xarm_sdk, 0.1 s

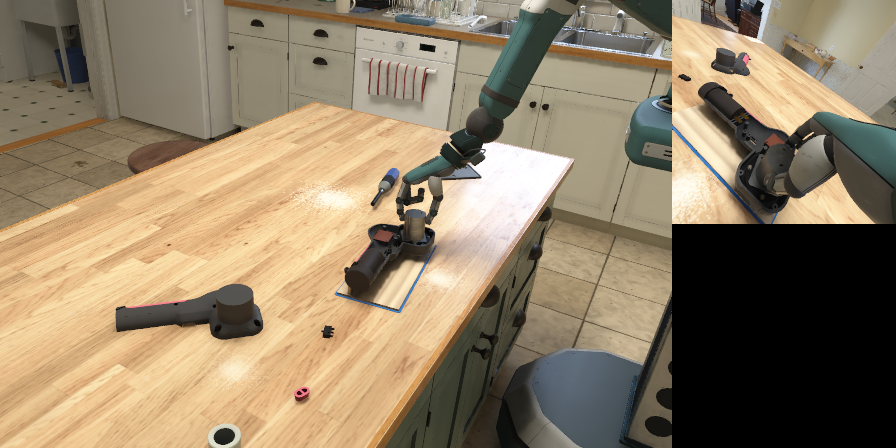R 492 386 85, -9 25 -96, 94 33 0, 23, tips 15 22 124, 15 76 125, 6 45 63. Base. Camera 85 1429 653, 44 -76 -47, -85 -52 4
arm.set_servo_cartesian([491.8, 385.7, 85.0, -179.9, -15.5, 109.4])
arm.set_gripper_position(207)
arm.move_thumb(15.5, 21.9, 124.3)
arm.move_index(14.6, 75.7, 125.5)
arm.move_middle(6.1, 44.7, 63.0)
base.move(0.0, 0.0, 0.0)

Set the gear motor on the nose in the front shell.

arm.set_servo_cartesian([490.7, 387.5, 86.8, -180.0, -15.6, 109.5])
arm.set_gripper_position(75)
arm.move_thumb(17.4, 40.8, 119.3)
arm.move_index(17.4, 57.7, 121.4)
arm.move_middle(6.1, 44.5, 62.7)
